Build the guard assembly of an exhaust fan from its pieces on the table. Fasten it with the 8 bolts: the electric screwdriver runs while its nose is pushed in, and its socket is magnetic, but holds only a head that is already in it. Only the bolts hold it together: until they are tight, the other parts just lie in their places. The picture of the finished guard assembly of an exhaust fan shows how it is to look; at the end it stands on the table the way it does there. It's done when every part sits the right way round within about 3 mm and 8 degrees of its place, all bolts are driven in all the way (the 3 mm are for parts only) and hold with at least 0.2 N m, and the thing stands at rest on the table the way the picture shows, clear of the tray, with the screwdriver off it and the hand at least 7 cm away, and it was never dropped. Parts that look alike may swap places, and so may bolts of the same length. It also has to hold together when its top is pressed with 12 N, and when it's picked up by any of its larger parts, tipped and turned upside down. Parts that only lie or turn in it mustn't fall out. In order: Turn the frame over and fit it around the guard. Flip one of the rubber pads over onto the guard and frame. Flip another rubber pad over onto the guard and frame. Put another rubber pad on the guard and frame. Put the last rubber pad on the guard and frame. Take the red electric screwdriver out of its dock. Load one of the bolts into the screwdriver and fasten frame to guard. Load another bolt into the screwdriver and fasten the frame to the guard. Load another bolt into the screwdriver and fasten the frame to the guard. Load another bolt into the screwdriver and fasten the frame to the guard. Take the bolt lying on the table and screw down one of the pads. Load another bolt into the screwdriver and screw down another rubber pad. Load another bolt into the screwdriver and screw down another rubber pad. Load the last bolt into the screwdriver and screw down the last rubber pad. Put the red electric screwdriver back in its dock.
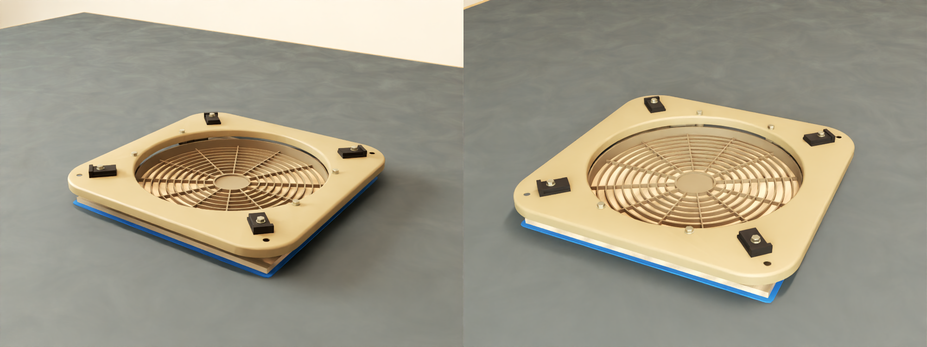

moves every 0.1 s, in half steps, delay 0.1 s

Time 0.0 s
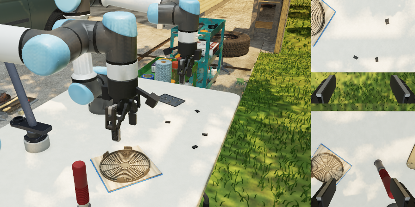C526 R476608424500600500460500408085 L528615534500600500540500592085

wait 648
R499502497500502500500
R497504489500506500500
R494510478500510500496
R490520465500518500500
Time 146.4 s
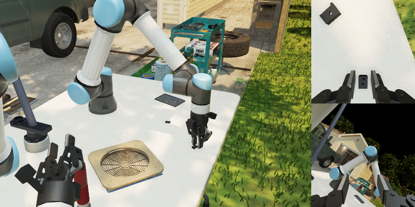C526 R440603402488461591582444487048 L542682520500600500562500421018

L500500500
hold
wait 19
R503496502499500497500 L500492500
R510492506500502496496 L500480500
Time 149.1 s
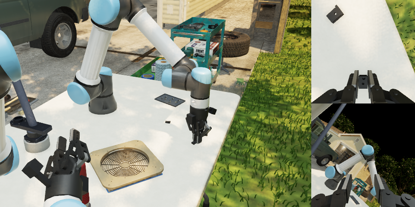C526 R447599406487460591575437483039 L541672518502600496561496421015

R578486544510516471500 L460434436470512488500
R584500547511516469494 L456434432466512488500
R583516544509518468500 L453436430466512488500
R581528544508518470500 L453436430466512488500
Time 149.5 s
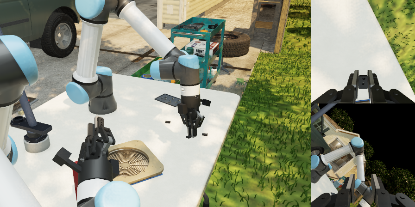C526 R464597416487457590557423471028 L532657504510596474552472419015

R578538544509518473500 L453434430466512488500
R575546547508516474500 L453432430464514487500
R569554541504516477500 L452432431464514487500
R564560536504514477503 L453436432466512488500
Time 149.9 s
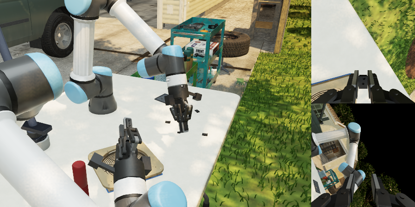C526 R481606425487456589535414462028 L521643488516585450540448425015

R559562533505514480500 L454434431466512488500
R552562534503512483494 L454436431464514487500
R539550533501510487500 L454434431464514487500
R524528534502508492500 L457436430466512488500
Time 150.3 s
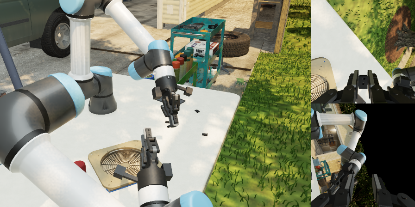C526 R493619433488456589518411458026 L511628473519568429527427437015

R514508536503506495500 L458440435467512489500
R506494538 L464448445471512490500
R501488535498502499500 L473460459477508492500
R500488528 L481474473485506494500
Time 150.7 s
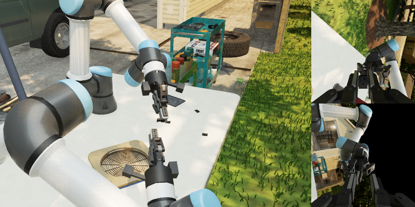C526 R495620441489455589513411457026 L502615460517550415516414452015

R499492513 L492488486
R500498504 L498498495496502500500
hold
L500500500
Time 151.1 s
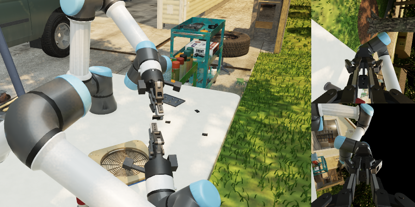C526 R495618444489456589513411457026 L500613457516545412513411457015

L500500500
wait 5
R499500502
R501498507
R501494514
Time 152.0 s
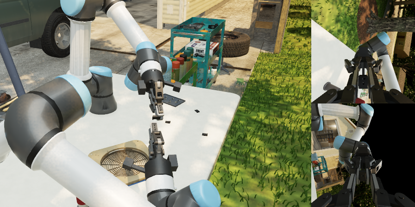C526 R495618444489456589513411457026 L500613458516545412513411457015

R500490521
R499488527500502500500
R501490523
R500492516
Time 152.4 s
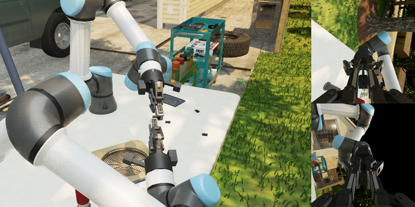C526 R495616449490456589513411457026 L500613457516545412513411457015

R499494511
R498494508
hold
hold
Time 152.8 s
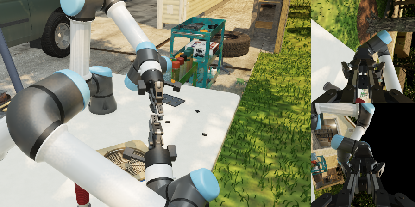C526 R495615451490456589513411457026 L500613458516545412513411457015

R500500500500500500474
hold
hold
hold
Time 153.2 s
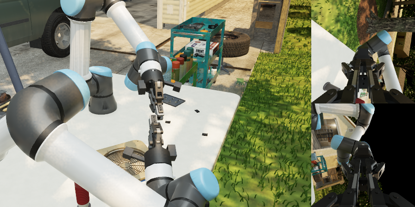C526 R495615451490456589513411457015 L500613458516544412513411457015

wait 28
L500500500500500500514
L500500500500500500511
hold
hold
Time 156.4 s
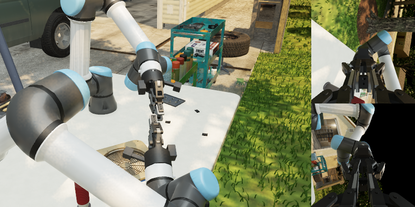C526 R495615451490456589513411457015 L500613458516545412513411457026

hold
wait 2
L499496511
L497488521
R500506491 L496480539502498501500
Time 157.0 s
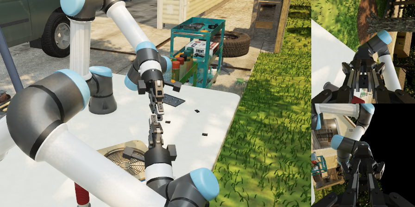C526 R495615451490456589513411457015 L500612459516544412513411457026

R502510485500498496500 L500480557503496502500
R501516489498494483500 L512498573507486508500
R499522502497488469500 L525522581510478515500
R500528512498482455500 L531534587513472517500
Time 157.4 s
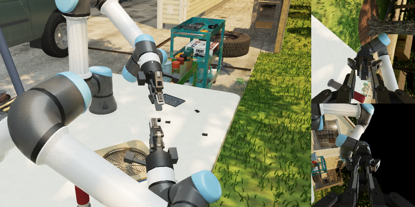C526 R495618449483458589506409458015 L501611473521548415520413456026

R500530521499478444500 L532540589516470521500
R499532522498476439500 L534540590516468521500
R499534522498474439500 L536540587514468520500
R500534521498472442500 L536540587514468520500
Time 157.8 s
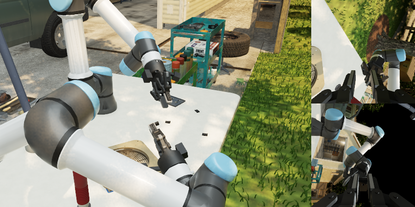C526 R495625453453473584475413458015 L509619492531559426542421455026

R499536522498472442500 L538540588516468521500
R500536521498472442500 L536540587516468521500
R502536522497468441500 L537540590514468520500
R503534520495468440500 L537540592514468520500
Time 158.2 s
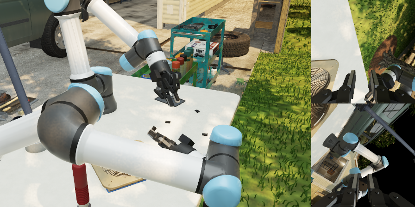C526 R496633457430500571449430450015 L516628511537571440564434461026

R502534522495468440500 L537538592514468520500
R503534520494468441500 L534538590514470520500
R503536523494466441500 L534540590514470520500
R503536523492466441500 L536540587514468520500
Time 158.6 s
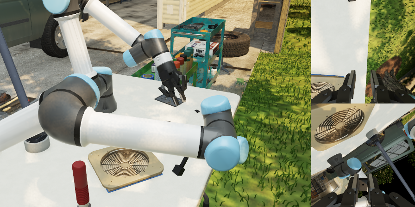C526 R496641461422535552438453437015 L524636531537581455580447472026

R503536523492466441500 L534540586512468520500
R506534522491466440500 L533538588512468520500
R506534522491466440500 L532534589512470519500
R506534522489468439500 L532536589512470519500
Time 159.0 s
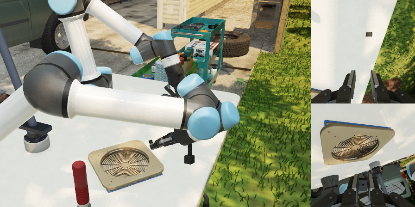C526 R497649466434569530441477422015 L531645551533590470592462489026

R504536521488470440500 L533540588512470520500
R504536521489470439500 L538538588512470520500
R506536522487470438500 L538536588512470520500
R506534522486472439500 L534538590512472520500
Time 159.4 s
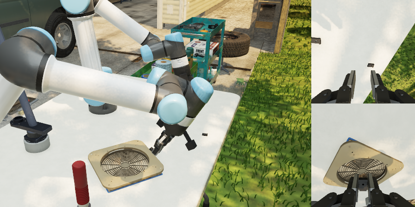C526 R499657471465593511455494411015 L539653570524596483597477507026

R503534520488476445500 L533538592512472520500
R501536514492482461500 L534538590512472520500
R500538509495490476500 L534538586512472520500
R498534503498496487500 L532538578511474518500
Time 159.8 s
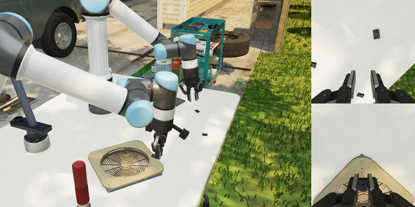C526 R500665475497600501469500405015 L546661590511599494596491527026

R499526502 L527538570507478516500
R498516499 L518540549506486510500
L512540527505492507500
L506534510
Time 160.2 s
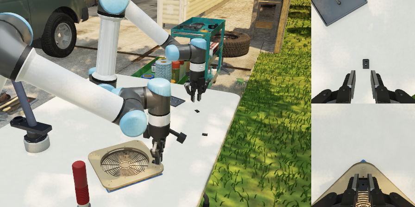C526 R500669475501600500470501405015 L551670603501600499592500539026

L502524505
L501512503
R499500502 L500504500
hold
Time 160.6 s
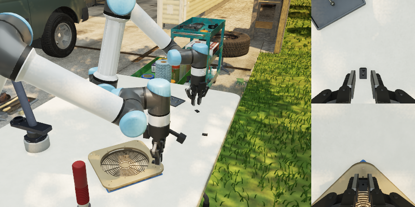C526 R500669475501600500470501405015 L552674604500600500592500540026

R500500500
hold
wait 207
R500504500 L500504500500498500500
R500510500500498500500 L498512499
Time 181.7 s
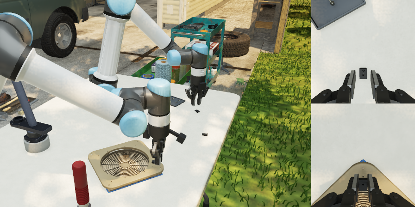C526 R500669475501600500470501405015 L551674604500600500592500540026

R498514499 L499520497
R501516498499500502500 L501526498
R501514498 L500524500
R500508500 L497518501
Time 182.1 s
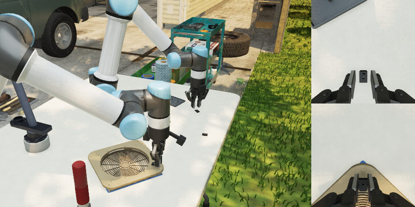C526 R500673475500600500470500405015 L552679604500600500591500541026

R502502501 L500512500
R499504502 L501510498
R499504502
R500504500 L500502500
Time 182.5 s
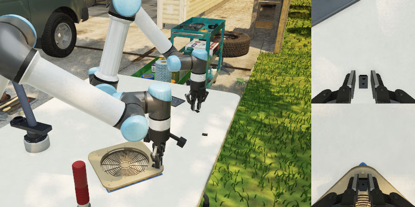C526 R500674475500600500470500405015 L551682604500600500591500541026

R500504500
L500500500500500500474
hold
hold
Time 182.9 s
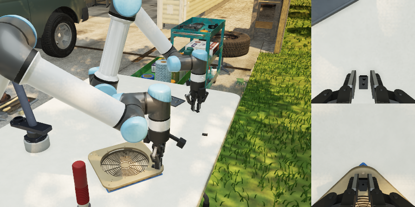C526 R500674475500600500470500405015 L551682604500600500591500541015

hold
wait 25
R500500500500500500514 L500496500
R500500500500500500508 L500484500
L499470497499500502500
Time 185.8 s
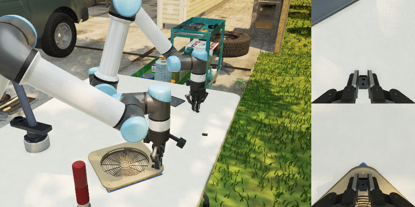C526 R500674475500600500470500405030 L551681604500600500591500541015

L493452492495502509500
R500496500 L479446481489502519500
R500488500 L463450463478504536500
R499478502 L449458448469504551500
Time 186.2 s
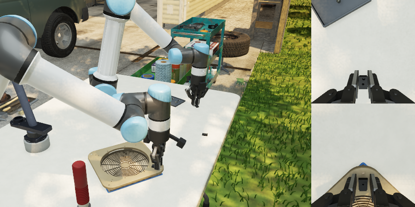C526 R500674475500600500470500405023 L548671600490599494591511539015

R499466502 L441458441467504559500
R498454508506504501500 L440456439465502563500
R490444522518514501500 L439454438464500564500
R483436539530522501504 L438452440464496564500
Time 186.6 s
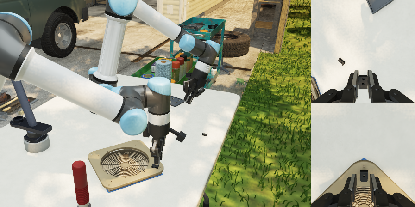C526 R500665476500600504467503406023 L535661588451583473578556529015

R478426552536526502500 L439452438465492565500
R475422557542530503497 L440452439467490566500
R476420558545532502500 L440452439470490566500
R476420558545532502500 L442450440474488566500
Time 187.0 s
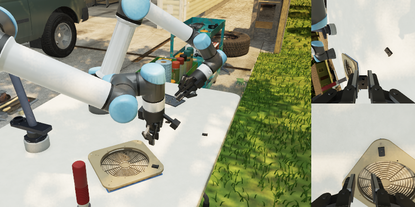C526 R494649488503595531448528419025 L522651574423544453542590515015

R475416560545532502500 L445450439476484567500
R474412559546532503500 L443450438478482568500
R475412557546532503500 L443452438482480568500
R476414555545532502504 L444452436487480568500
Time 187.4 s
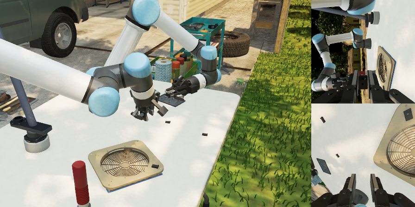C526 R489630500513581558431549447025 L509640560420496441494600501015

R478420552543530501500 L445450439489480568500
R483434550538524501500 L445452439494482568500
R492462546527516501500 L446456442499482564500
R500488544518510501497 L450462446502484558500
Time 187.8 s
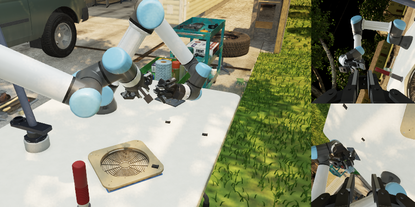C526 R485614512526562574422559477029 L497629546441456432447584491015

R506506542512506500500 L461470455502488549500
R511516538507504499500 L471476465502492538500
R509516528 L481484478502494524500
R506514517 L488492489501496514500
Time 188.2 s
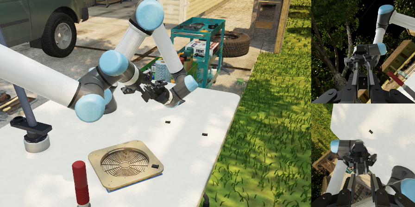C526 R486616520529557577421560485026 L489623537464441427424563486015

R504508509 L496498495
R501502503
hold
hold
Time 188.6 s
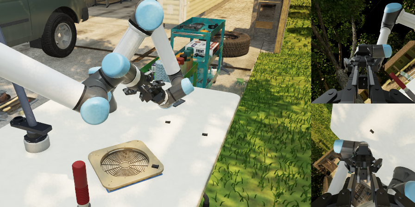C526 R487617522529557577422560485026 L488622536468440427421560485015

hold
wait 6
R501502503
R503506506
R507512513
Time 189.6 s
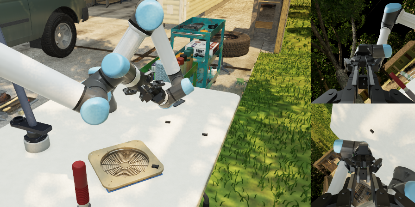C526 R487617522529557577422560485026 L488622536468440427421560485015

R510518519500502500500
R511520522
R508514518
R505510512502500501500
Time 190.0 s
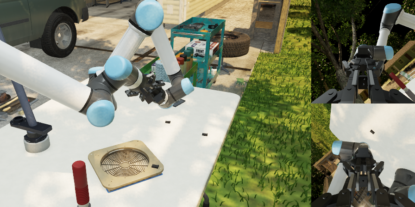C526 R489621527530557577421560486026 L488622536468440427421560485015

R502506508
R502504505500500500500
R501502503
hold
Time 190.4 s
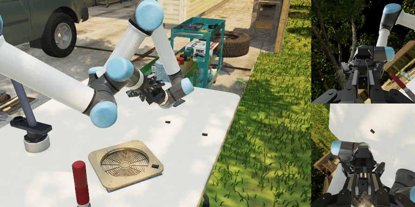C526 R490622528529557577421560486026 L488622536468440427421560485015

R500502500500500500474
hold
R500500500
hold
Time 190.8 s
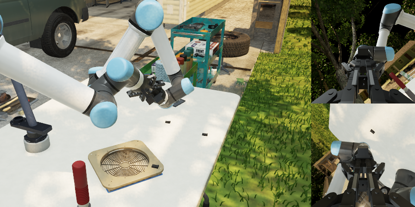C526 R490622528529557577421560486015 L488622536468440427421560485015

hold
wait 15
L500500500500500500514
L500500500500500500511
hold
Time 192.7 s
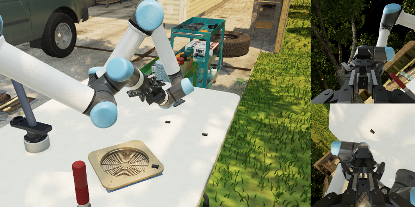C526 R490622528529557577421560486015 L488622536468440427421560485025

hold
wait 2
L502504505
L505510512
R498498495 L512522523
